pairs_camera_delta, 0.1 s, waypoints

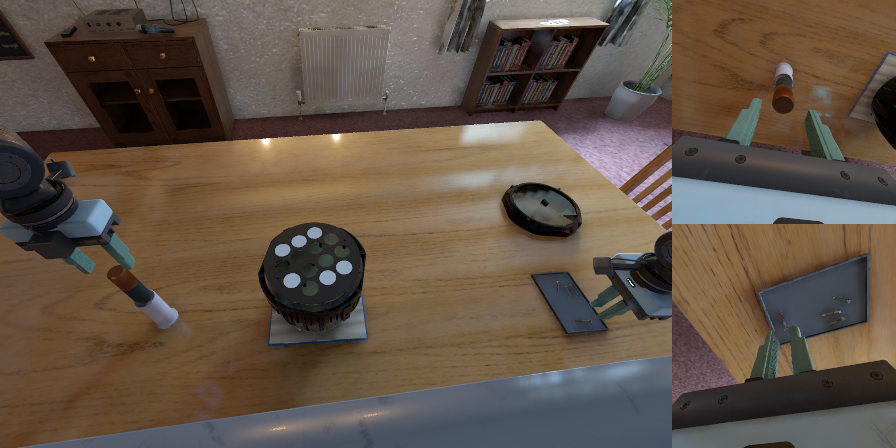R 550 175 590, 0 66 75, 0 -75 66, 16. L -381 65 475, 0 66 75, 99 -9 7, 55. Base. Camera 628, 0 -66 -75

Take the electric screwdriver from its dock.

R: position x=-1 y=+0 z=+1 | L: position x=+0 y=-1 z=+0 rotation rx=+0.0 ry=+0.1 rz=+0.0 | base forward=+0 left=+0 turn_left=+0.0
